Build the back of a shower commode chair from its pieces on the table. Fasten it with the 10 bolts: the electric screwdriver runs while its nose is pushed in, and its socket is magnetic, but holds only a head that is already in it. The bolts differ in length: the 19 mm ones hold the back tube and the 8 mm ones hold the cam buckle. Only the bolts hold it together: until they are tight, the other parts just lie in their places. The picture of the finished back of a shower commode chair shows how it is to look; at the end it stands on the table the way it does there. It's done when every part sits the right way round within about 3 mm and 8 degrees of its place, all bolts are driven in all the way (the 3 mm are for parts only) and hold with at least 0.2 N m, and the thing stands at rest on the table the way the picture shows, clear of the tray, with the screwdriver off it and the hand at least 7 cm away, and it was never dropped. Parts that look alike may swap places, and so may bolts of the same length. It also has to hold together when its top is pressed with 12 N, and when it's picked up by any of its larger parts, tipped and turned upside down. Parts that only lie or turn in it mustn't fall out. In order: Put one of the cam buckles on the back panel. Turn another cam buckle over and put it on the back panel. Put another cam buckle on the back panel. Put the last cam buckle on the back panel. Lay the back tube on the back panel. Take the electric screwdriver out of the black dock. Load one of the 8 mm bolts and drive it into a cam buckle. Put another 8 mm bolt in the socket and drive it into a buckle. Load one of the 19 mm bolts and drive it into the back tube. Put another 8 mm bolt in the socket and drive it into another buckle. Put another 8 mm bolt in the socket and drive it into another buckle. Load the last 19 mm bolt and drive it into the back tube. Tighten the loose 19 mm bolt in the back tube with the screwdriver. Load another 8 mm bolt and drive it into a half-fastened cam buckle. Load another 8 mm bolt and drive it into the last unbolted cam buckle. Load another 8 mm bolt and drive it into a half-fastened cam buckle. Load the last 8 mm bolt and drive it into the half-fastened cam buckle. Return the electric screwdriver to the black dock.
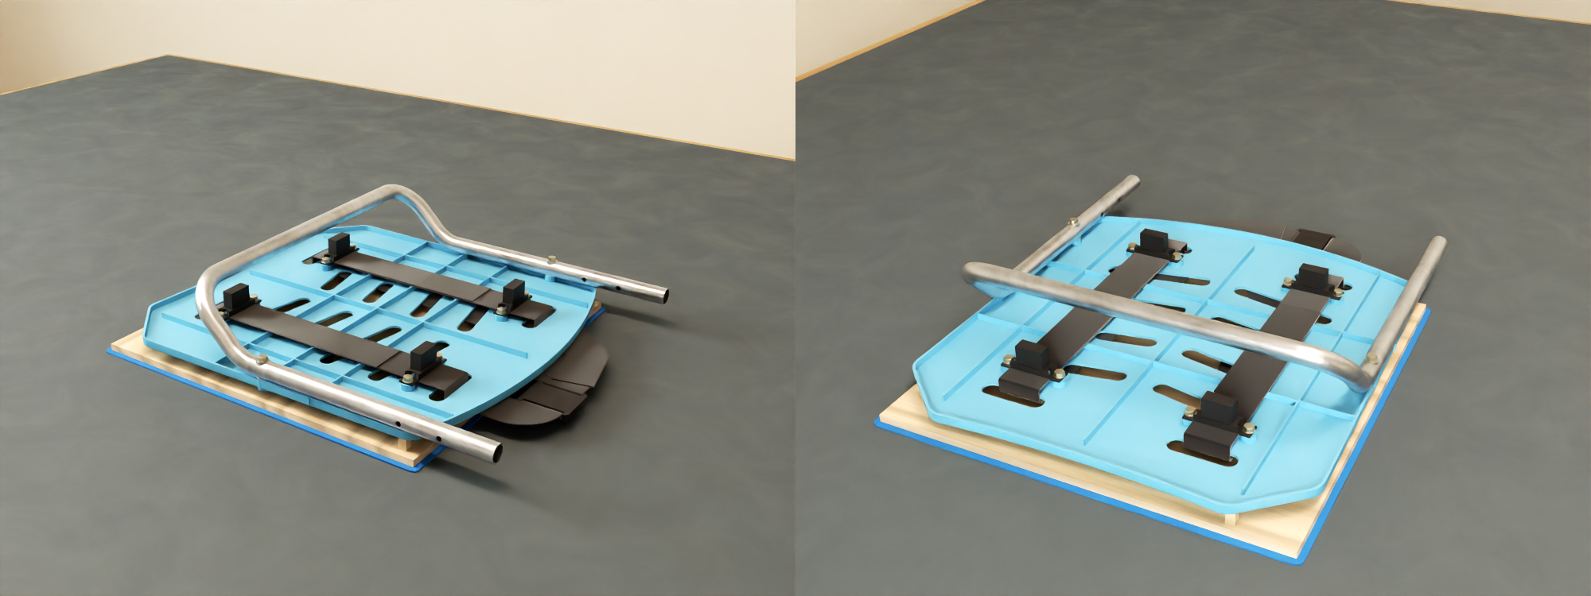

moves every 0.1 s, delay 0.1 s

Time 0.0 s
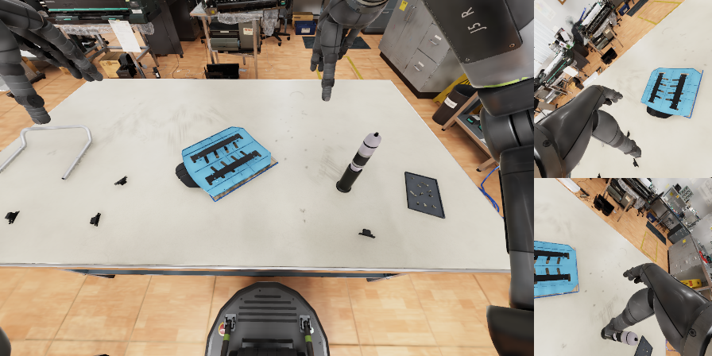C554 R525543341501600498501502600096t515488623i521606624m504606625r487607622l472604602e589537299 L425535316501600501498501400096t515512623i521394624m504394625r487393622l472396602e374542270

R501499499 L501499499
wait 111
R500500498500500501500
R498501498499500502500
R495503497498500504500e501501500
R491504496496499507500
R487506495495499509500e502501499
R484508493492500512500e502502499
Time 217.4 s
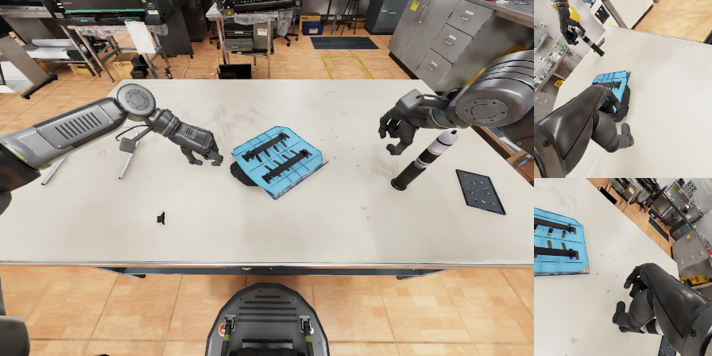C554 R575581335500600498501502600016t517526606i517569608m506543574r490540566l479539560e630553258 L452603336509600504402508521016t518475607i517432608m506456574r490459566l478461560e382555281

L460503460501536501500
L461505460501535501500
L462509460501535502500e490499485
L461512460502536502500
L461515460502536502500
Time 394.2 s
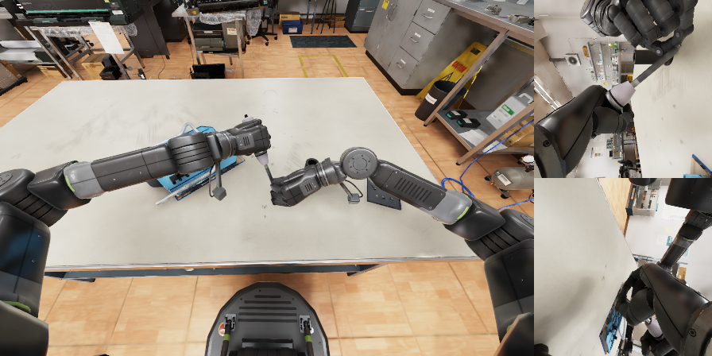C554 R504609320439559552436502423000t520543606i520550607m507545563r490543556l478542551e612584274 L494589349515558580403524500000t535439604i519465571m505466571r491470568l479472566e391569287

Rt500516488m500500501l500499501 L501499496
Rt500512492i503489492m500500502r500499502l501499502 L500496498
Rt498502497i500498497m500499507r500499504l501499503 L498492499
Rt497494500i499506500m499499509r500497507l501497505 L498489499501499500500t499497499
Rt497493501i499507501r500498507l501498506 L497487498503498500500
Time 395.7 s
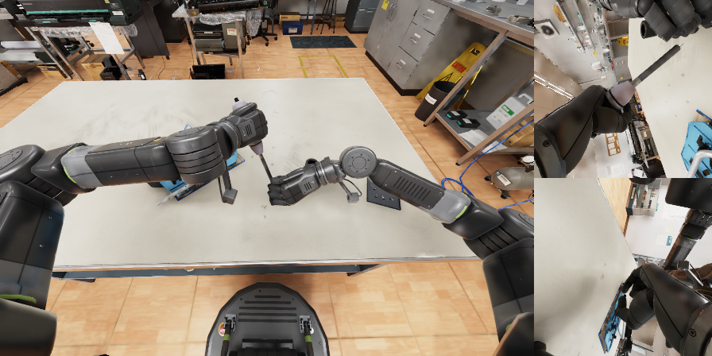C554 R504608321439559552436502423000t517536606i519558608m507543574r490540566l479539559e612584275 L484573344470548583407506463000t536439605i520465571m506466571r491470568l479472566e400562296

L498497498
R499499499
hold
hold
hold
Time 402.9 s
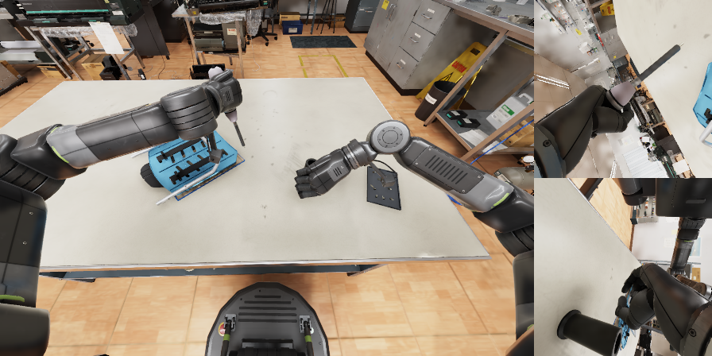C554 R525603322448574542440503420000t517536606i519558608m507543574r490540566l479539559e618573272 L463565368448531580415494447000t536438604i520465571m506466571r491470568l479472566e396556293

R559498499489497485500 L461512501510491514500
R559501500489497485500e506485497 L475520494506494510500r498488481
R561506501489497484500 L488525494503497505500
R560510502489497484500 L497528496l499487481e500512498
R559514501489497484500 L500526498500499500500
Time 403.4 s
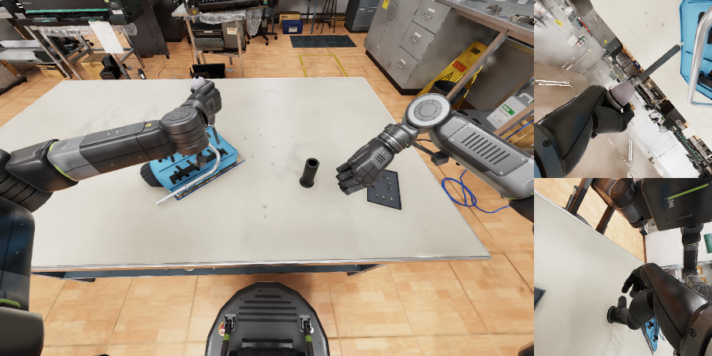C554 R554603321466590525444502417000t517536606i519558608m507543574r490540566l479539559e623566269 L448570371435509576424486437000t536438604i520465571m506466571r491470568l479472566e391560289

R557517501489497485500 L500520499
R556521501489497485500 L500514499
R555524502490497485500e495498508
R546524502492497487500e495495509
R530521501495498491500
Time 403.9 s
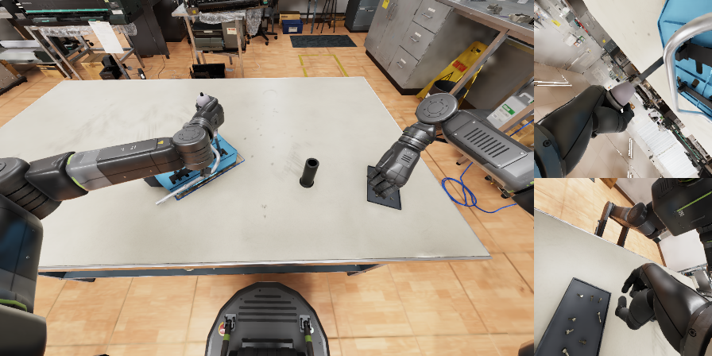C554 R582612321487599507448499414000t517536606i519558608m507543574r490540566l479539559e622565270 L447580371434508575425486436000t536438604i520465571m506466571r491470568l479472567e391564289

R514516500
R504509499499500498500
hold
Li502489484
hold
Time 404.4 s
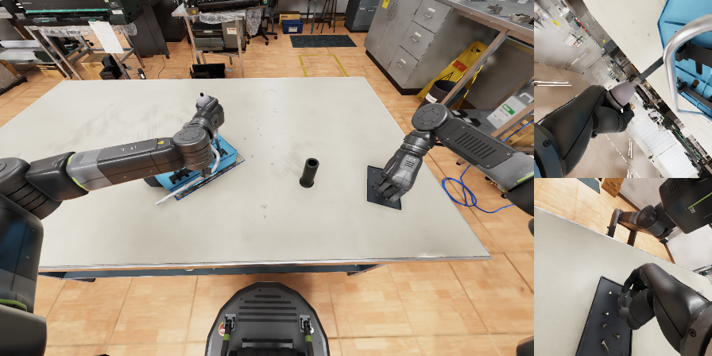C554 R591619321494600502450499414000t517536606i519558608m507543574r490540566l479539559e621565272 L447580371434509575425486436000t536438604i520465571m506466571r491470568l479472567e391564289

hold
hold
Ll498488480
hold
Lm499490484r499488481
hold
Li501489484
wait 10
L500499498i501489485l499487480
L500500498
hold
L500500498
Lm500490484
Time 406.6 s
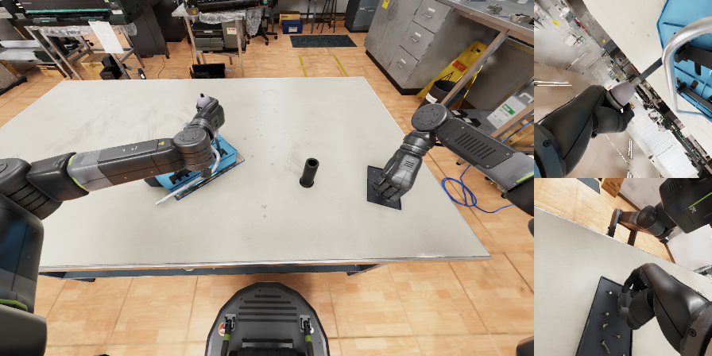C554 R591619321494600502450499414000t517536606i519558608m507543574r490540566l479539559e621565272 L448580371434509575425486436000t536438604i519465571m505466571r491470568l479472566e391564289

hold
L499499499
hold
hold
Ll498488480
hold
hold
Ll499487480
hold
hold
Ll498488480
hold
hold
Li502489485
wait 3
L500500499
L499500499
L498500500l499487480
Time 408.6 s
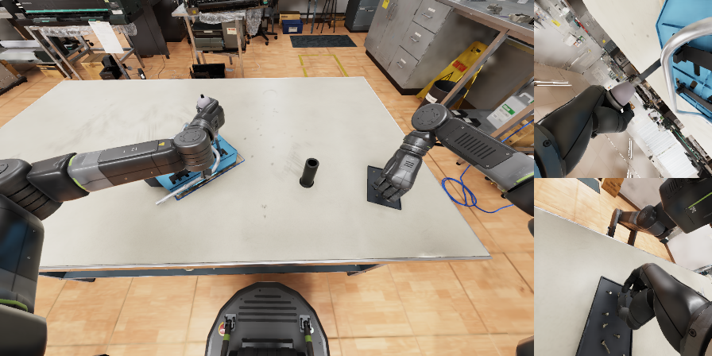C554 R591619321494600502450499414000t517536606i519558608m507543574r490540566l479539559e621565272 L448581371434509575425486436000t536438604i520465571m506466571r491470568l479472566e391565289

L497498499
L499498497i501489485r498488481
L501498497
L502498499
L502498500
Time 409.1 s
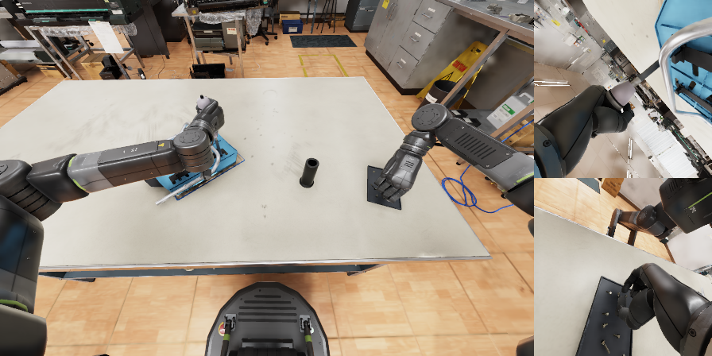C554 R591619321494600502450499414000t517536606i519558608m507543574r490540566l479539559e621565272 L447581370434509575425486436000t536438604i520465571m506466571r491470568l479472566e391565288

L501498501
L500498501
L498499501l498488480
L497499499
L497499497
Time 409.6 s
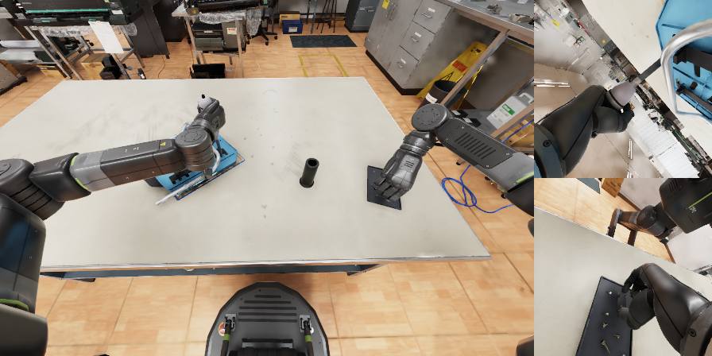C554 R591619321494600502450499414000t517536606i519558608m507543574r490540566l479539559e621565272 L448581371435509575425485436000t536438604i520465571m506466571r491470568l479472566e391565289

L499499496
L500499497
L501499498
L502499500
L501498501
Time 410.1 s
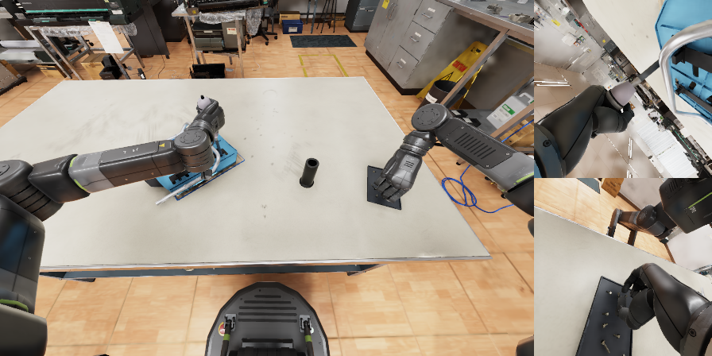C554 R591619321494600502450499414000t517536606i519558608m507543574r490540566l479539559e621565272 L448581370434509575425486436000t536438604i520465571m506466571r491470568l479472566e391565289

L500498501
Lr499488481
L498498498
Ll499487480
L499498498
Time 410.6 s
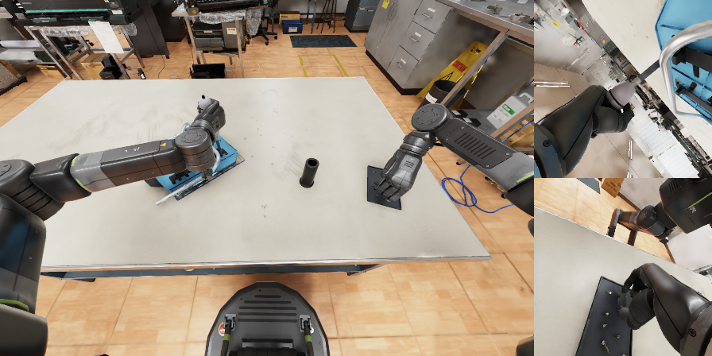C554 R591619321494600502450499414000t517536606i519558608m507543574r490540566l479539559e621565272 L448581371434509575425485436000t536438604i520465571m506466571r491470568l479472566e391565288

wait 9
Ll498488480
hold
hold
hold
hold
hold
hold
L499499499
L499500499
hold
Ll499487480
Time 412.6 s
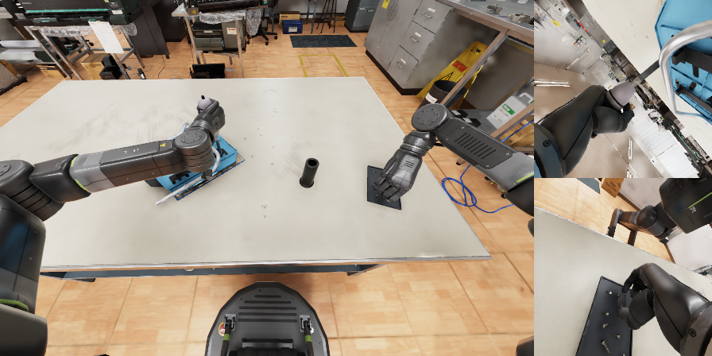C554 R591619321494600502450499414000t517536606i519558608m507543574r490540566l479539559e621565272 L448581371434509575425486436000t536438604i520465571m506466571r491470568l479472566e391565288

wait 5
Lr498488481
hold
hold
hold
Ll498488480
hold
hold
hold
hold
Lm499489484r499488481
L499499499
L499500499
hold
L500500498
Ll499487480
L500499499
L500499500
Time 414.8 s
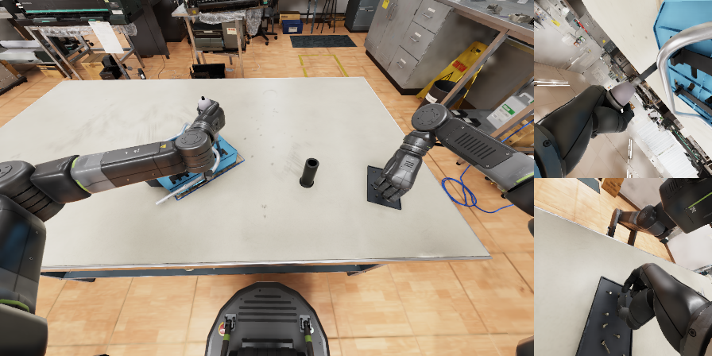C554 R591619321494600502450499414000t517536606i519558608m507543574r490540566l479539559e621565272 L448582371434509575425486436000t536438604i520465571m505466571r491470568l479472566e391566288

L499499500
L498499499
L498499498
L499499497
L500499498
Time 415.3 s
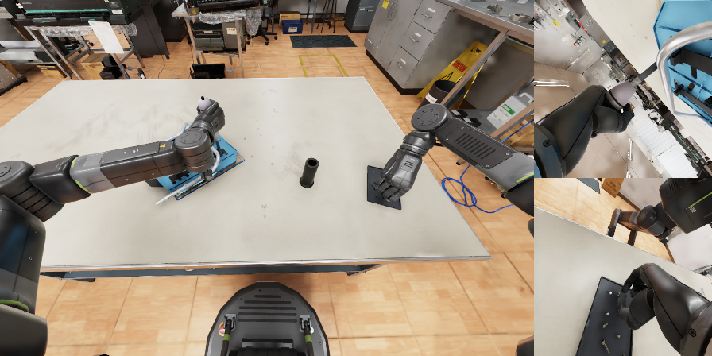C554 R591619321494600502450499414000t517536606i519558608m507543574r490540566l479539559e621565272 L447582371434509575425486436000t536438604i520465571m505466571r491470568l479472566e391566288

R499498499
L500500499m500490484
hold
hold
hold
Ll498488480
hold
hold
hold
hold
hold
hold
hold
Ll499487480
hold
hold
hold
hold
Li502489485
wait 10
Li501489485
hold
hold
hold
hold
hold
hold
hold
hold
L499500499l498488481
L499500500
L499500501
L498499500e500497500
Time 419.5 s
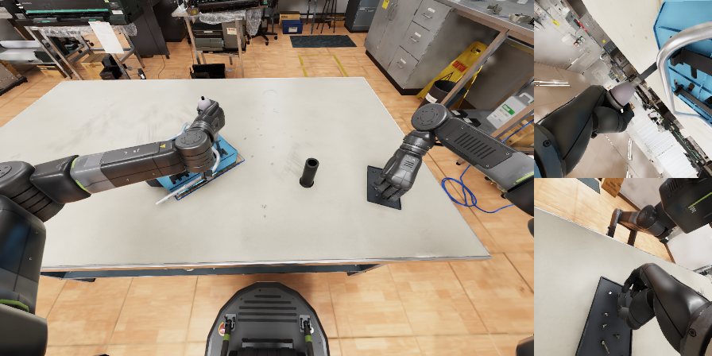C554 R591619322494600502450499414000t517536606i519558608m507543574r490540566l479539559e621565272 L447582371434509575425486436000t536438604i520465571m505466571r491470568l479472566e391566289

L498499498
L499499498
L501499498
L500500499
hold
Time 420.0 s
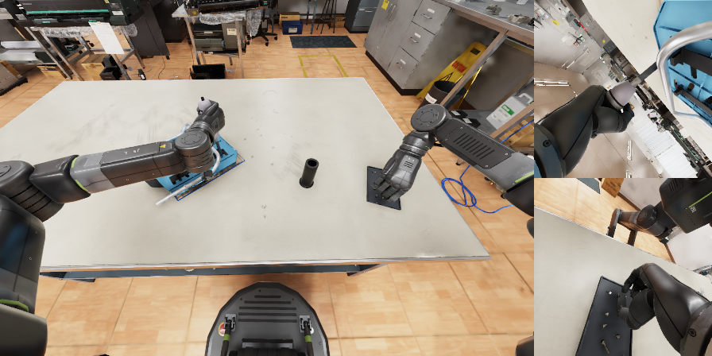C554 R591619322494600502450499414000t517536606i519558608m507543574r490540566l479539559e621565272 L447582371434509575425486436000t536438604i520465571m505466571r491470568l479472566e391565289

L499502499
L499503499
L499504499r498488481
L499504499l499487480
hold
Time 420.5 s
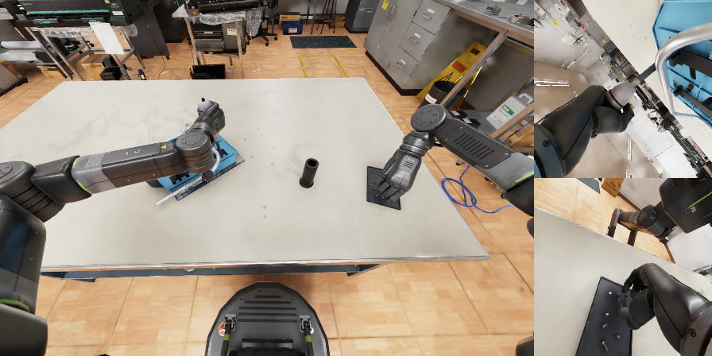C554 R591619322494600502450499414000t517536606i519558608m507543574r490540566l479539559e621565272 L447583371434509575425486436000t536438604i519465571m505466571r491470568l479472566e391566289

hold
L500503499
hold
L500503499r499488481
hold
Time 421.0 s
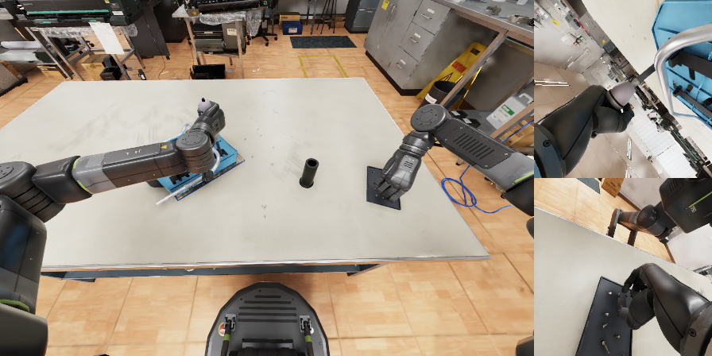C554 R591620322494600502450499414000t517536606i519558608m507543574r490540566l479539559e621565272 L447583371434510575425486436000t536438604i519465571m505466571r491470568l479472566e391566289

hold
L499503499
hold
hold
hold
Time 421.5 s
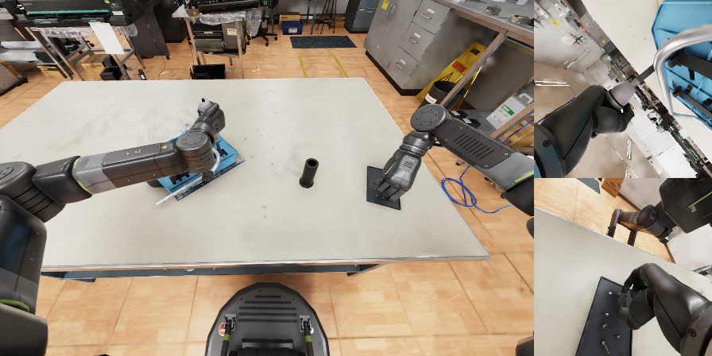C554 R590619322494600502450499414000t517536606i519558608m507543574r490540566l479539559e621565272 L447584372434510575425486436000t536438604i519465571m505466571r491470568l479472566e391566289

hold
hold
Lm500490483
L500503499i502489485
hold
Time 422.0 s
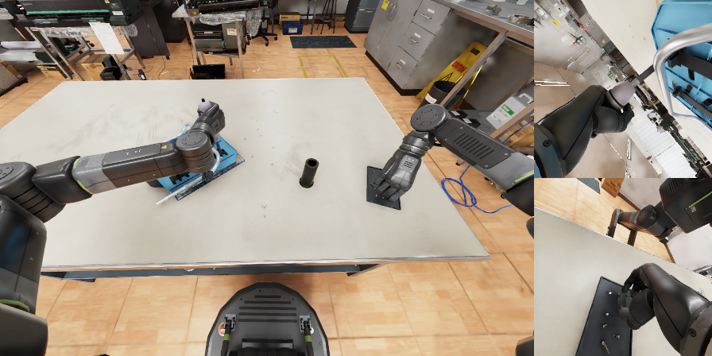C554 R590619322494600502450499414000t517536606i519558608m507543574r490540566l479539559e621565272 L447584372434510575425486436000t536438604i519465571m505466571r491470568l479472566e391566289

hold
hold
hold
R501500499500501500500
R506502496500504500500
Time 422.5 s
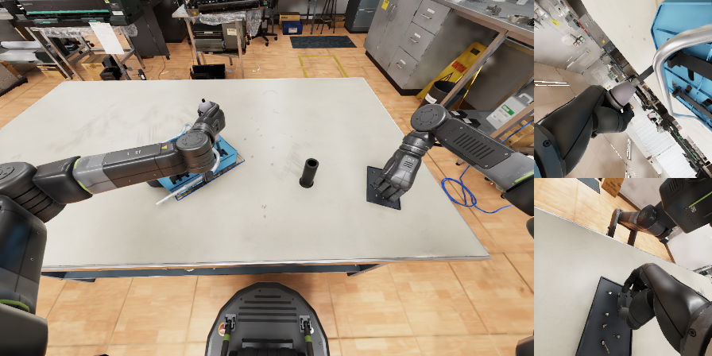C554 R591620322494600502449499414000t517536606i519558608m507543574r490540566l479539559e621565272 L447584372434510575425486436000t536438604i520465571m506466571r491470568l479472566e391566289

R511504493500508500500
R514505490500510500500
R512505491501509500500 L500503498
R507505494 Ll498488481
R502505498500502500500 L500503499m500489484
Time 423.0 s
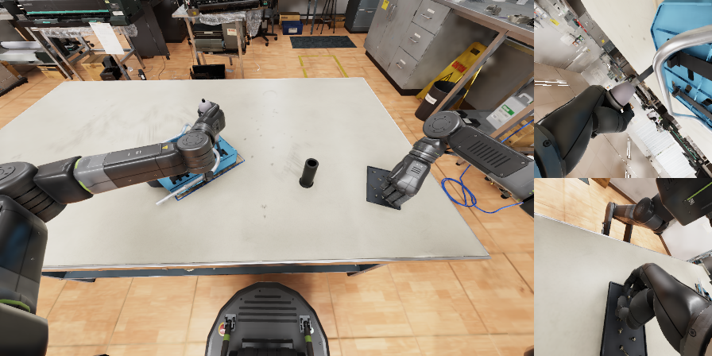C554 R596622319495600503439499421000t517536606i519558608m507543574r490540566l479539559e624565266 L447584372434510574425486435000t536438604i520465571m506466571r491471568l479472566e391566289

R499504500
R499504500 L499502499
R499503499 L499500499
R499502499 L499498498
L500498498
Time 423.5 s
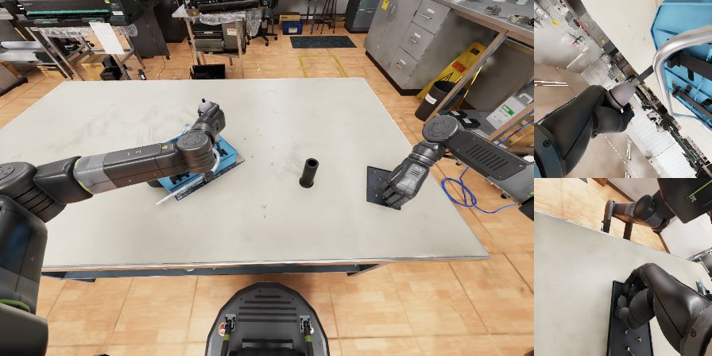C554 R596624319494600503439499421000t517536606i519558608m507543574r490540566l479539559e624566267 L447584372434510575425486436000t536438604i520465571m506466571r491471568l479472566e391566289

L500498499
Ll499487481
hold
Ri499501501
hold
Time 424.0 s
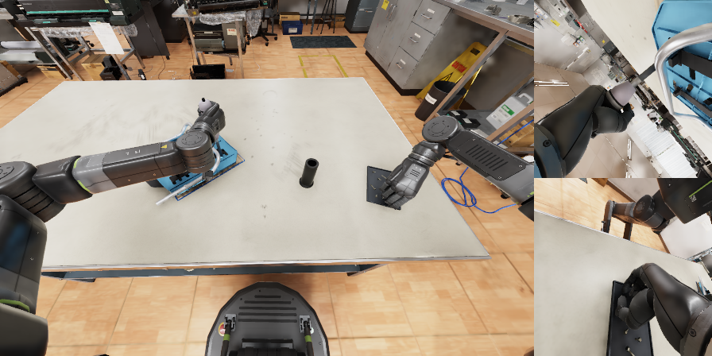C554 R596624319494600503439499421000t517536606i519558607m507543574r490540566l479539559e624566267 L447583372434509575425486436000t536438604i520465571m506466571r491471568l479472566e391566289

hold
Li501489484
hold
L499499499
hold
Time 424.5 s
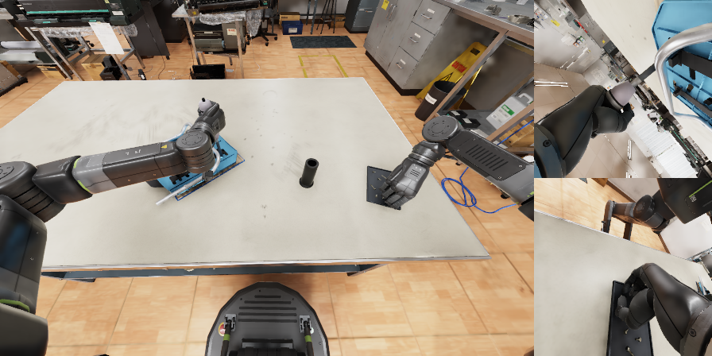C554 R596624319494600503439499421000t517536606i518558608m507543574r490540566l479539559e624566267 L447583372434509575425486436000t536438604i520465571m506466571r491471568l479472566e391566289

hold
Lm499489484
hold
hold
hold
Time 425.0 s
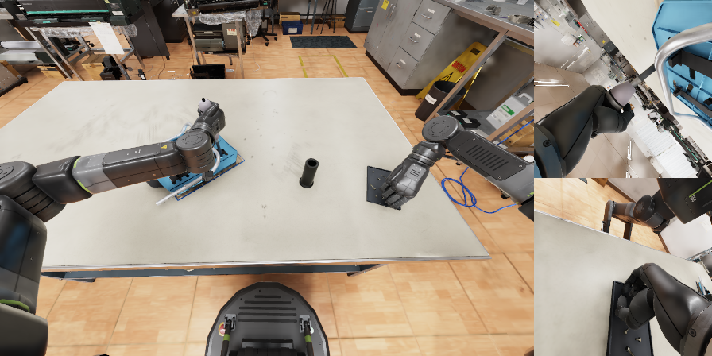C554 R596624319494600503439499421000t517536606i518558608m507543574r490540566l479539559e624566266 L447583371434509575425486436000t536438604i520465571m505466571r491471568l479472566e391566289

hold
hold
Li501489485
hold
hold
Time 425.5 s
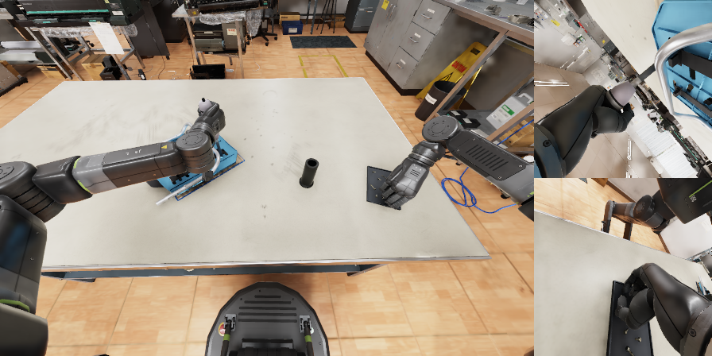C554 R596624319494600503439499421000t517536606i518558608m507543574r490540566l479539559e624566266 L447583371434509575425486436000t536438604i519465571m505466571r491471568l479472566e391566289

hold
Lt498496498
Lr499487482l498488481
Lt498495497
Lt499496498
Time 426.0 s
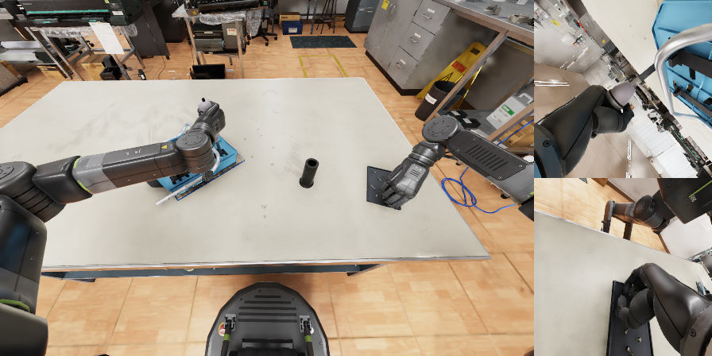C554 R596624319494600503439499421000t517536606i518558608m507543574r490540566l479539559e624566266 L447583371434509575425486436000t535438604i519465571m505466571r491470568l479472566e391566289

Lt499497498m500489485
hold
Lt499497499
Li502489485
Ll499487481
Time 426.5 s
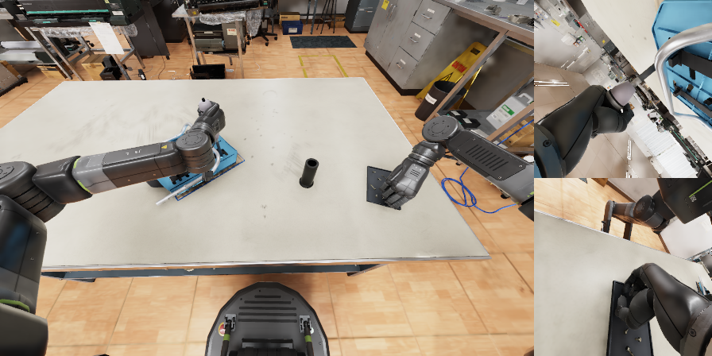C554 R596624319494600503439499421000t517536606i518558608m507543574r490540566l479539559e624566266 L447583371434509575425486436000t535438604i519465571m505466571r491470568l479472566e391566289

hold
hold
hold
Lm500489484
hold
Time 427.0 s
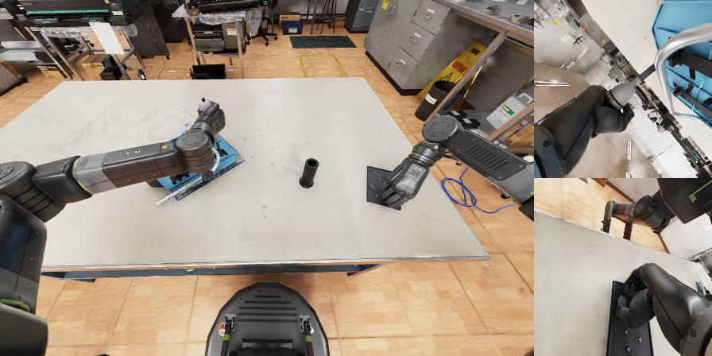C554 R596624319494600503439499421000t517536606i518558608m507543574r490540566l479539559e624566266 L447583371434509575425486436000t535439604i520465571m506466571r491470568l479472566e391566289

hold
hold
hold
Lr498488481
hold
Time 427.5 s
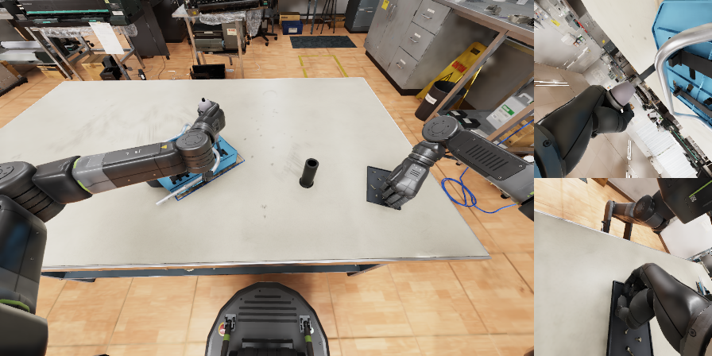C554 R596624319494600503439499421000t517536606i518558608m507543574r490540566l479539559e624566266 L447583371434509575425486436000t535439604i520465571m506466571r491470568l479472566e391566289

hold
hold
hold
Rt500503500i500497500
Rt500504500i501495500
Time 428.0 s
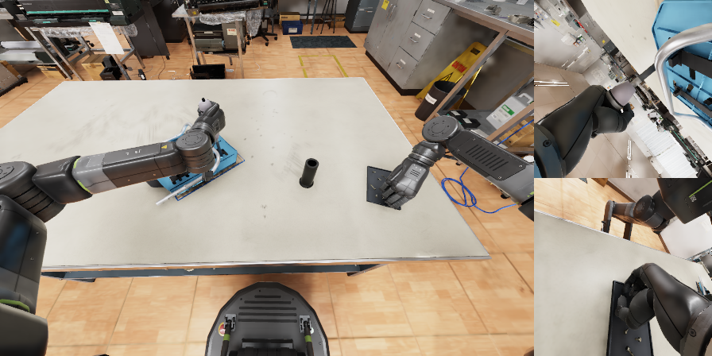C554 R596624319494600503439499421000t517536606i518558608m507543574r490540566l479539559e624566266 L447583371434509575425486436000t535439604i520465571m506466571r491471568l479472566e391566289

Li501489484l498488481
Rt500503500i501495499
Rt500503500
Rt500501500i500497500 Lm499490484
Rt500501499i500498499m500500499
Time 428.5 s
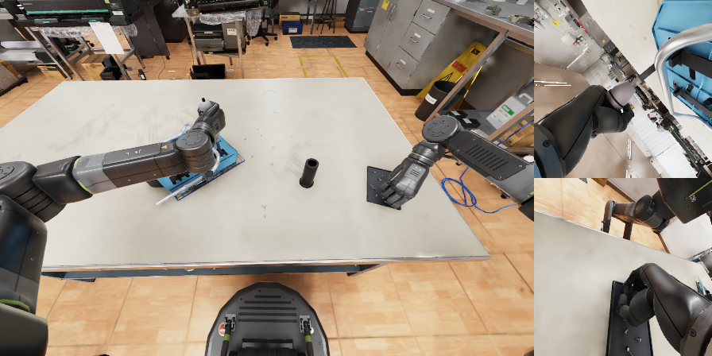C554 R596624319494600503439499421000t517540607i519553608m507543574r490540566l479539559e624566266 L447583371434509575425486436000t535439604i519465571m505466571r491471568l479472566e391566289

R500498499t501502497i501497497m500500497r500500497l500500498e501496501
R500496500l501500497 Li502489484
R500493500t501504498i501496498m500500497r500500497
R499492499t500504499i500496499m500500497r500500497l501501497 Lt499496498
Rm500500497r500500497 Lt499497498l499487482
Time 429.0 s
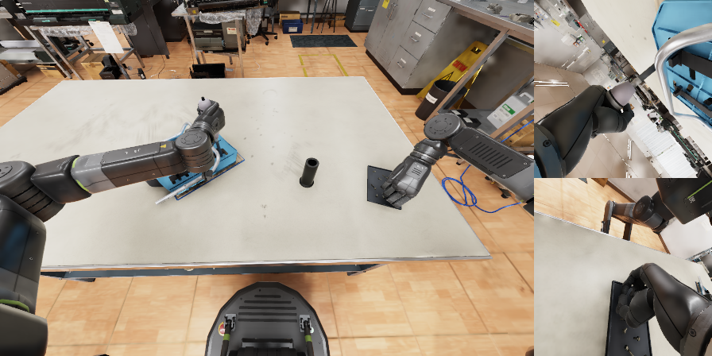C554 R596623318494600503439499421000t518540606i520552608m507543571r490540563l479539556e624564266 L447583371434509575425486436000t535439604i520465571m505466571r491471568l479472566e391566288

R499496499m500500497r500500497l500500498
Rm500500497r500501498l500500498 Lm500490483
Rm500500497r500501498
Rl500501499
R499499499i501496497m500501498r499501499l500501499
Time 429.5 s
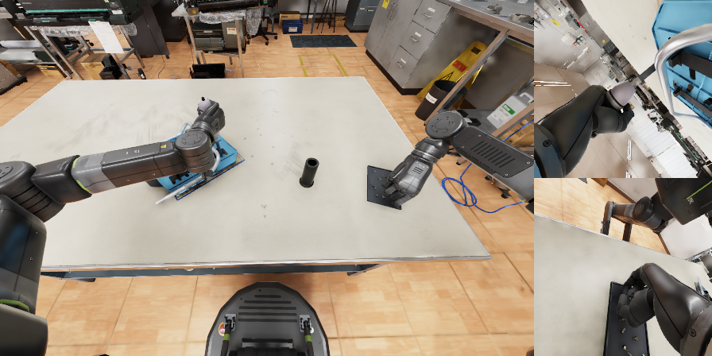C554 R596622318495600503439499421000t518540606i519552608m507543566r490541559l479540553e625564266 L447583371434509575425486436000t536438604i520465571m505466571r491470568l479471566e391566288

hold
Rr500501499 Lr499487482l498488481
Rr500501499
hold
hold
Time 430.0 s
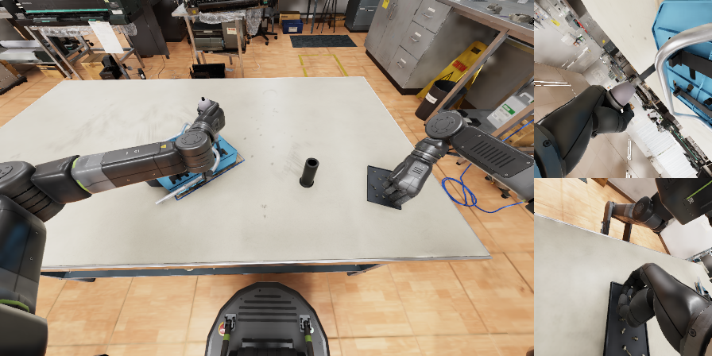C554 R596622318495600503439499421000t518540606i519552608m507544564r490542558l479541552e625564266 L447583371434509575425486436000t536438604i520465571m505466571r491470568l479472566e391566288

hold
Ll499488481
hold
hold
hold
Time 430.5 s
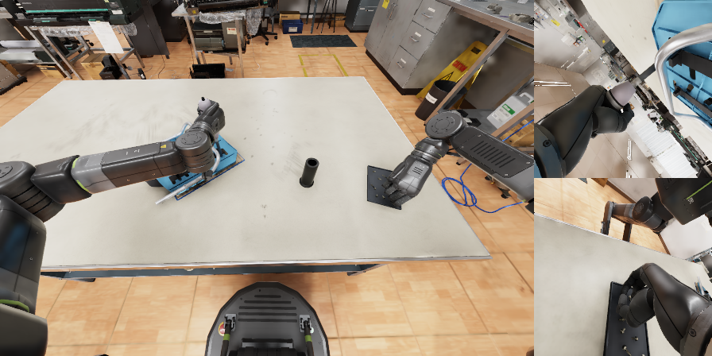C554 R596622318495600503439499421000t518540606i519552608m507544564r490542557l479541552e625564266 L447583371434509575425486436000t536438604i520465571m505466571r491470568l479472566e391566288

hold
hold
hold
Lr499488481
Lm500489484
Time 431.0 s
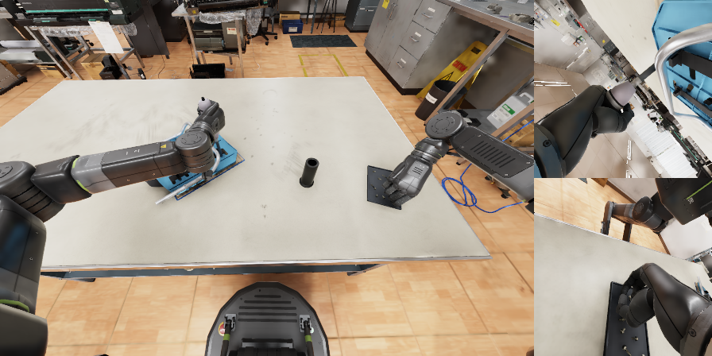C554 R596622318495600503439499421000t518540606i519552608m507544564r490542557l479541552e625564266 L447583371434509575425486436000t536438604i520465571m505466571r491470568l479472566e391566288

Ll499488480
hold
hold
hold
hold
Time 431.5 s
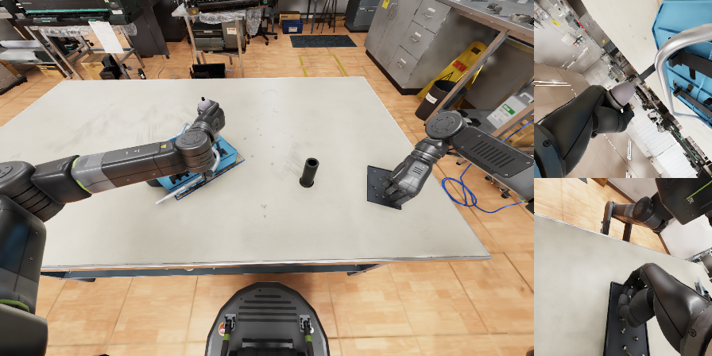C554 R596622318495600503439499421000t518540606i519552608m507544564r490542557l479541552e625564266 L447583371434509575425486436000t536438604i520465571m506466571r491470568l479472566e391566288

hold
R499497499501500500500 L499498499
R500494499502500501500 L499493499r498488481
R495489499503500503500 L499487499i501489484
R484483498505500506500 L499480499e499488501
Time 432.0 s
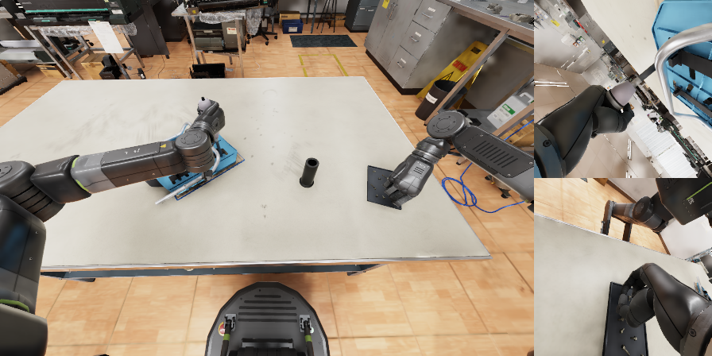C554 R596621318494600504439500421000t518540606i519552608m507544564r490542557l479541552e625563265 L447582371434509575425486436000t536438604i520465571m506466571r491471568l479472566e391566288

R471478498506500507500 L499476498
R461477498507501508500 L499476499
R454477499507501509500 L499475500t499496498
R450478498507501509500 L500474501499501499500t498496498
R449480498507500510500 L503474502499503498500t498495497
